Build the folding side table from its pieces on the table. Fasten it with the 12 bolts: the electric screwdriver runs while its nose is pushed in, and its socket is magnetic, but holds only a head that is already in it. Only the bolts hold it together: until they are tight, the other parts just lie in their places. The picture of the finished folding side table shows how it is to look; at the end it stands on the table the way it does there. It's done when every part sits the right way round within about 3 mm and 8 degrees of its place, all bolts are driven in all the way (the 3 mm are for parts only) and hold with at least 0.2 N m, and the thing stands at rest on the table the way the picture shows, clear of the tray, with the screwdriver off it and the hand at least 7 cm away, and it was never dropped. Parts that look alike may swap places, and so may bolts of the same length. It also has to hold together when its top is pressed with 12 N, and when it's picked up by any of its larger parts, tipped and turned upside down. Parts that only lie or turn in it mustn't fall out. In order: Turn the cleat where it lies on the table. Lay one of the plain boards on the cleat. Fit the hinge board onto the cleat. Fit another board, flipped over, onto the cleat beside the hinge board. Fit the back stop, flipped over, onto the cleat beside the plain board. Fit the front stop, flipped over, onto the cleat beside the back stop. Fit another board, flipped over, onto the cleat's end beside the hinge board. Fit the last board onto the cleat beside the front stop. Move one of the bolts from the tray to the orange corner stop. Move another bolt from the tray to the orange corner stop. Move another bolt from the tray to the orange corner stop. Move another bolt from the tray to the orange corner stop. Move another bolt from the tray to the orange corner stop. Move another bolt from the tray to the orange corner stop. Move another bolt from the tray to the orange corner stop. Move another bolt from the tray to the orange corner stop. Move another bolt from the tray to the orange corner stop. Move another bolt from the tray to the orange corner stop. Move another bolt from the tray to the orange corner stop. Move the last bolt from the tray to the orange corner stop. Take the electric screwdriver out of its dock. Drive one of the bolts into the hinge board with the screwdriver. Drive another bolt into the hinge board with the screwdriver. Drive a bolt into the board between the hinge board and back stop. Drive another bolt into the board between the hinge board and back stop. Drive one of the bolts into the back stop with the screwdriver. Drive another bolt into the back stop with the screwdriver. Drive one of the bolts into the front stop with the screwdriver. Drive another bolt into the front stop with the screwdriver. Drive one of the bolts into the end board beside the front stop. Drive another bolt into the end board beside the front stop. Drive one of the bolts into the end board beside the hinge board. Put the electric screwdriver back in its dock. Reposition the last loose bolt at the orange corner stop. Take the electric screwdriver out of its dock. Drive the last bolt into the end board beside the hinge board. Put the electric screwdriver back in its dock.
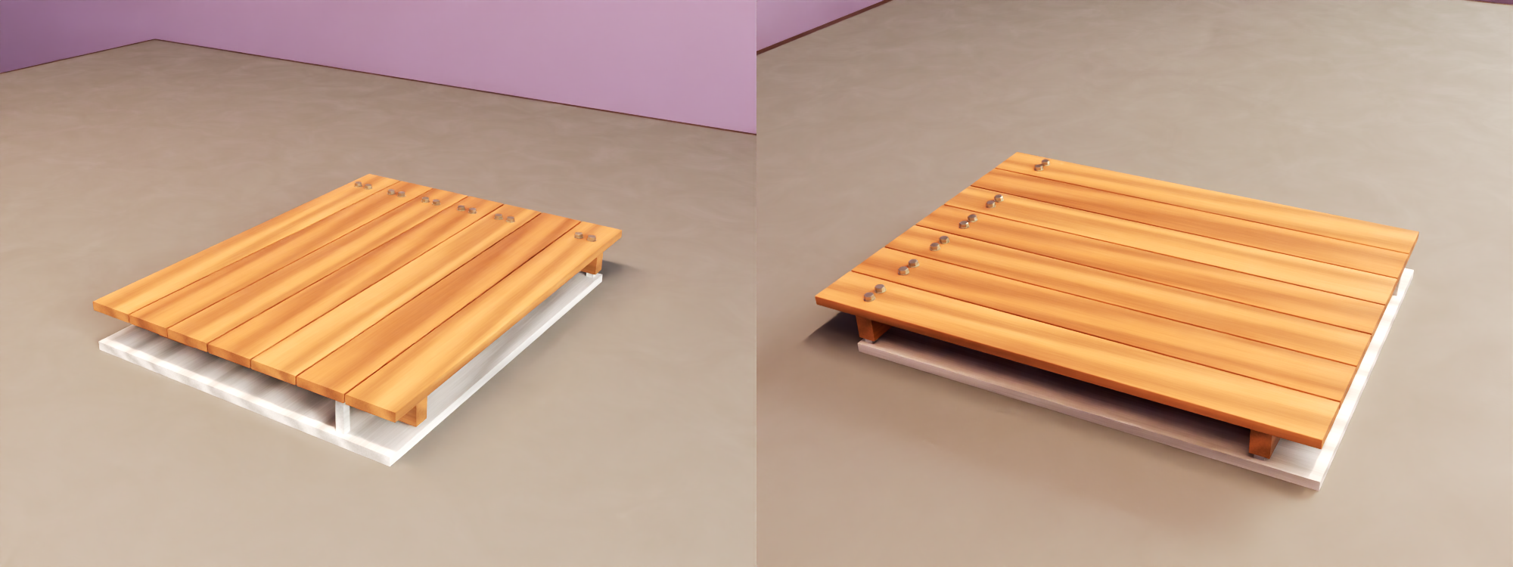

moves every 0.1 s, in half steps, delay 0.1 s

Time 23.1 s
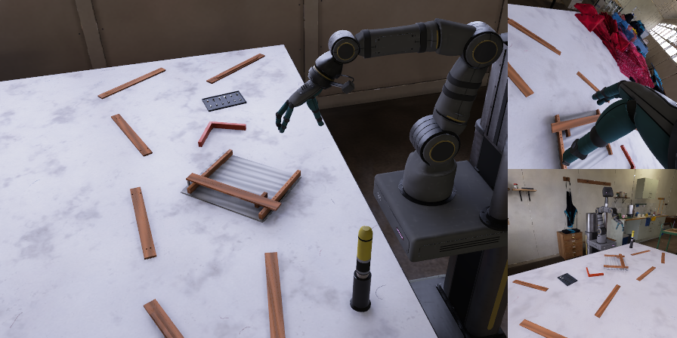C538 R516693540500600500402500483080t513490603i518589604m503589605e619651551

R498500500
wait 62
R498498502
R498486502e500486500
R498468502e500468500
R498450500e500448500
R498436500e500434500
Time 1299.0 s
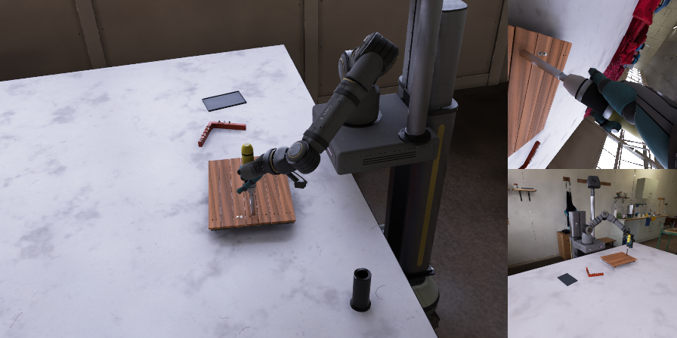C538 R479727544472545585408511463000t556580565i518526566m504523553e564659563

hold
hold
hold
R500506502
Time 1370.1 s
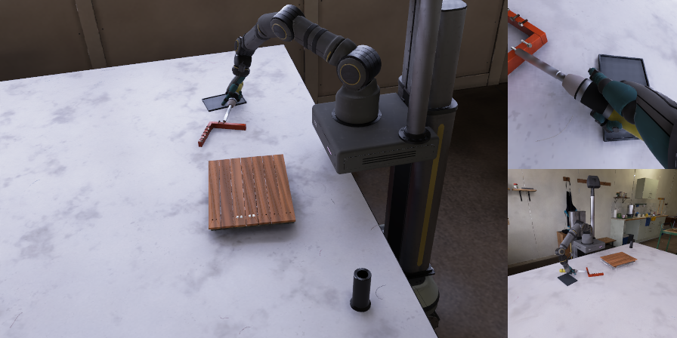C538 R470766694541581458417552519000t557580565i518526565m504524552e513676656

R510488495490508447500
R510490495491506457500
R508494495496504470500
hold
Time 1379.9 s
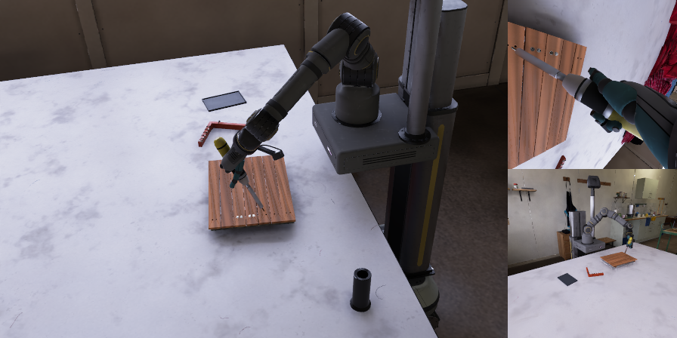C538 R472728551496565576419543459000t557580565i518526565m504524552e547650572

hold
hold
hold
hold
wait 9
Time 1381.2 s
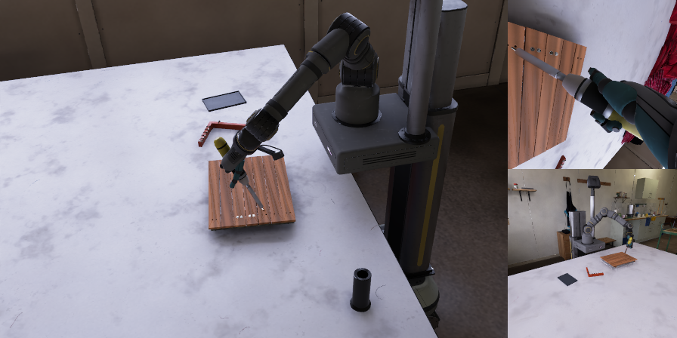C538 R472728551496565576419543459000t557580565i518526565m504524552e547650572

hold
hold
hold
hold
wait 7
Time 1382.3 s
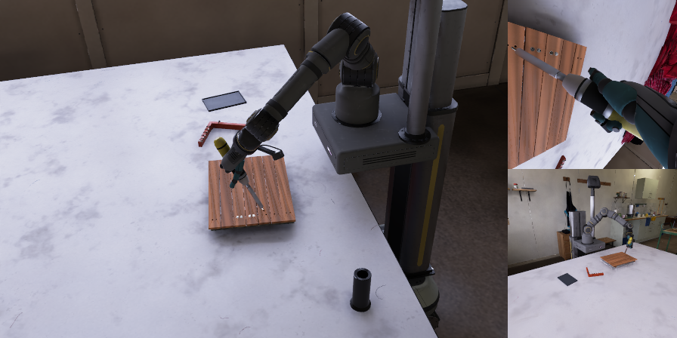C538 R472728551496565576419543459000t557580565i518526565m504524552e547650572

hold
R504502500
R510508499
R512512499
R510512499
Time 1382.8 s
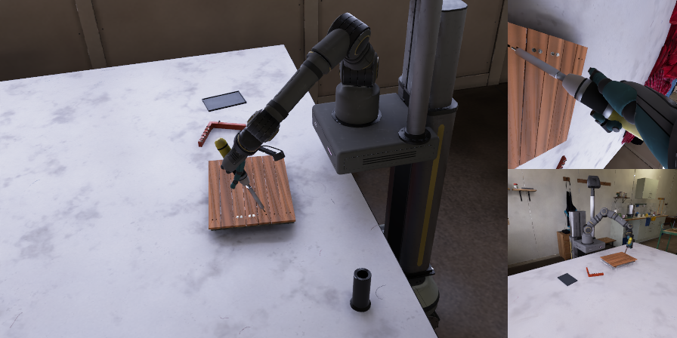C538 R473729550496565576419543459000t557580565i518526565m504524552e548650572

R504508502
R500506502
R498504502
R496502502
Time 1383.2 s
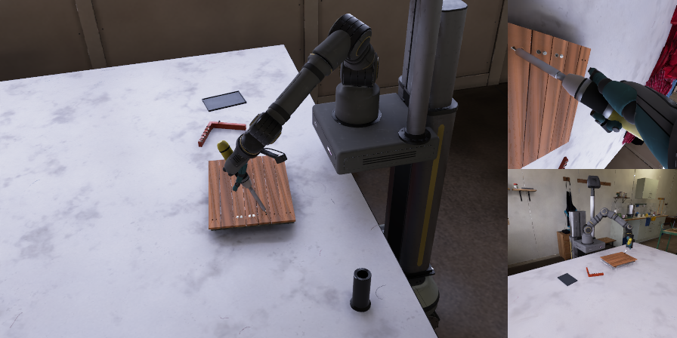C538 R473731550496565576419543459000t557580565i518526565m504524552e548650572

R496502502
R496500502
R494500502
R494500502
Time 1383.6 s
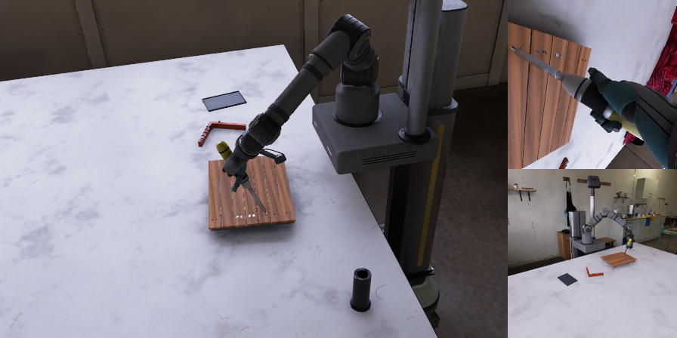C538 R473731551496565576419543459000t557580565i518526565m504524552e548651572

R494502502
hold
R506494498503500510500
R522484493507500522500
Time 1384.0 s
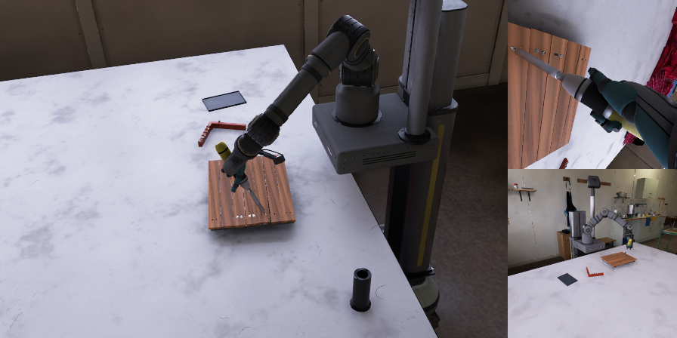C538 R472731551496565576419543459000t557580565i518526565m504524552e547651571

R537476487510500533500
R547472485513500539500
R553474482515500541500
R555478480515500543500
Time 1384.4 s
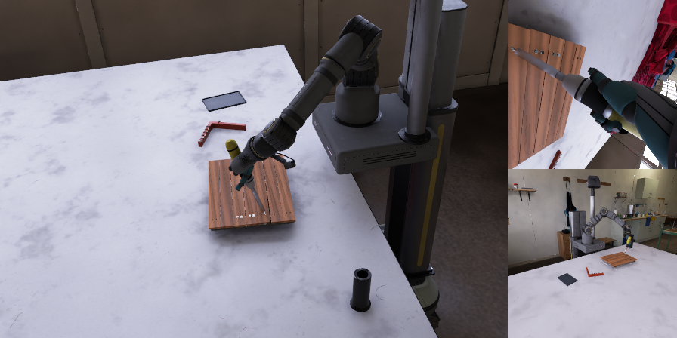C538 R477728549486560579413531461000t557580565i518526565m504524552e554651570

R557482480517500543500
R557486480515500543500
R545488485512500533500
R530492492507500522500
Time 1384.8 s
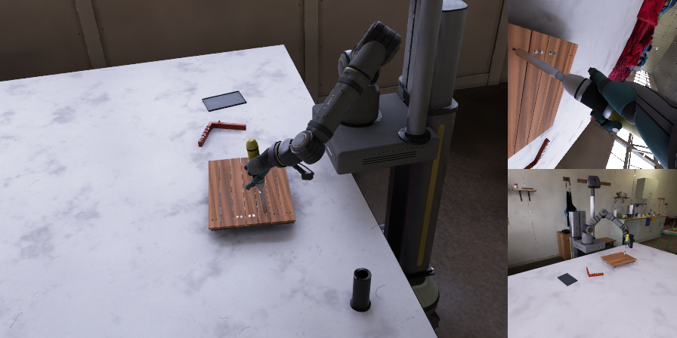C538 R486725545473547584408512463000t557580565i518526565m504524552e568655566

hold
R504498500
hold
hold
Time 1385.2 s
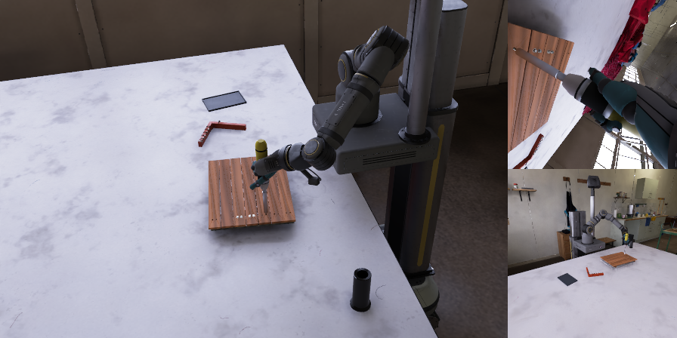C538 R488725545471544585407509463000t557580565i518526565m504524552e570656565

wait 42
R500498502
R502500500
R502502500
hold
R500502502
R498502502
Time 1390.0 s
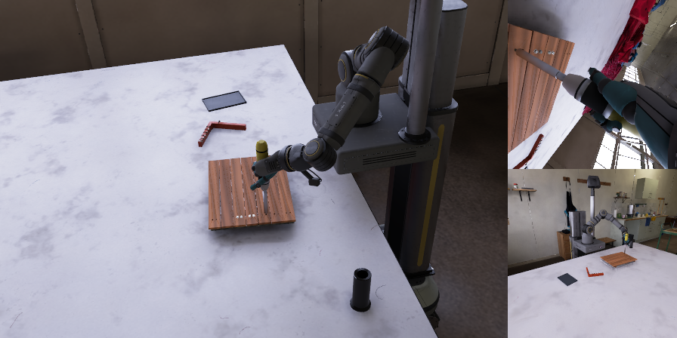C538 R488725545471544585407509464000t557580565i518526565m504524552e570657565

R496500502
R494500500
R494500500
R494500500
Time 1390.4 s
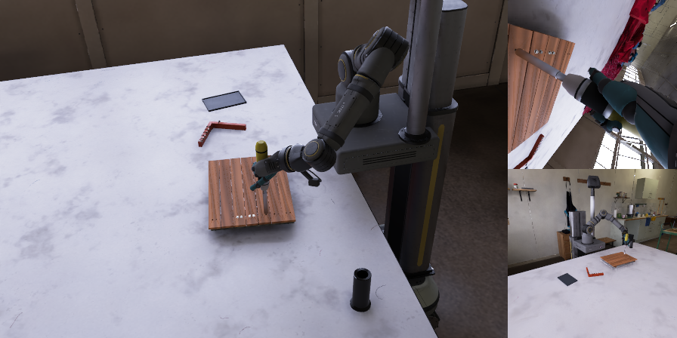C538 R488725545471544585407509464000t557580565i518526565m504524552e570657565

R498500500
R500498500
R504498500
hold
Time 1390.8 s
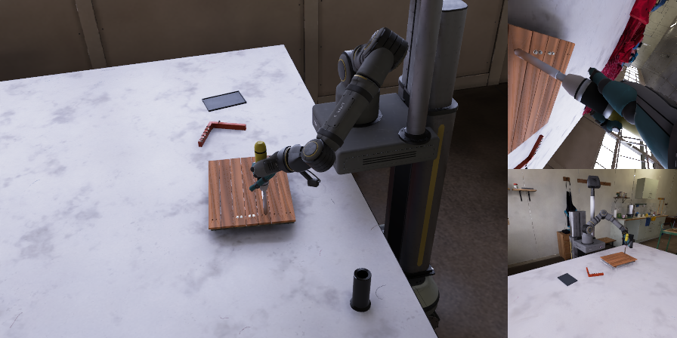C538 R488725544471544585407509463000t557580565i518526565m504524552e569657564

R504498502
hold
R500500504
R498500504
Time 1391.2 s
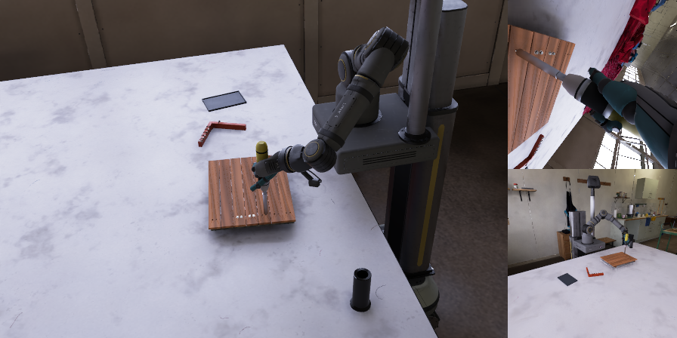C538 R488725544471544585407509463000t557580565i518526565m504524552e570657565

R494498504
hold
R492498503
hold
